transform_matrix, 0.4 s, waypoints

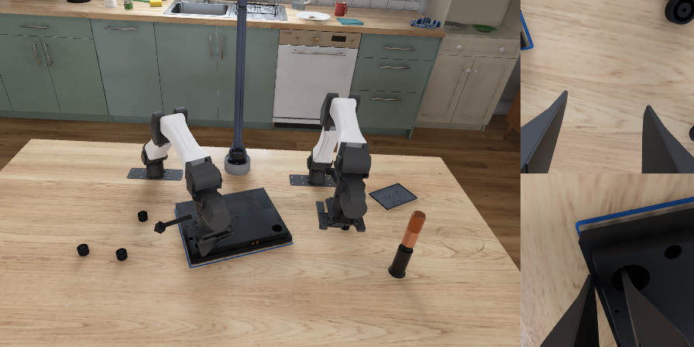R 465 -76 43, -5 16 -99, -94 -34 0, 26. L 397 297 108, -3 -1 -100, 2 100 -1, 70. Camera 1206 47 850, -81 3 -58, 0 100 5
right matrix: 0.334 -0.941 -0.054 0.465 -0.927 -0.338 0.162 -0.076 -0.171 -0.004 -0.985 0.043; gripper: 0.026
left matrix: -0.999 0.017 -0.027 0.397 0.017 1.000 -0.014 0.297 0.027 -0.014 -1.000 0.108; gripper: 0.070

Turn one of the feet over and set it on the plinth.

left matrix: -0.994 -0.053 0.095 0.375 -0.054 0.999 0.001 0.317 -0.095 -0.004 -0.995 0.102; gripper: 0.060
